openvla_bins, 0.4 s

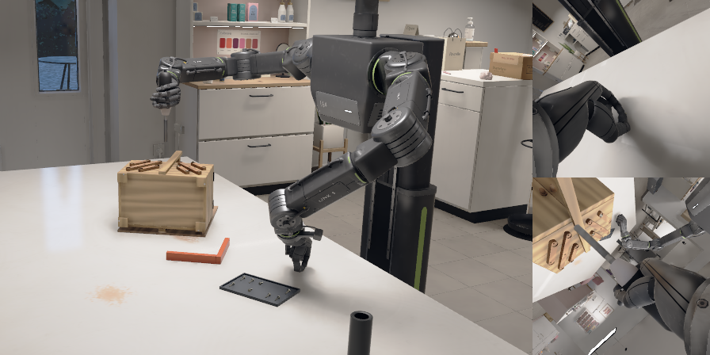R -302 -202 1862, -54 36 -76, 83 37 -41, 0, tips 14 41 101, 18 46 104, 4 30 98, -11 39 103, -23 39 91. L 80 218 1599, -4 96 26, -37 23 -90, 0, tips 15 -34 90, 16 -45 91, 5 -38 53, -8 -36 47, -18 -35 43. Base. Camera 622, 4 -97 -26

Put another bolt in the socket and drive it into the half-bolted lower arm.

128 128 128 128 128 128 0 128 128 128 128 128 128 128 128 128 128 128 128 128 128 128 128 130 128 128 128 128 0 128 128 128 128 128 128 128 128 128 128 128 128 128 128 128 128 128 128
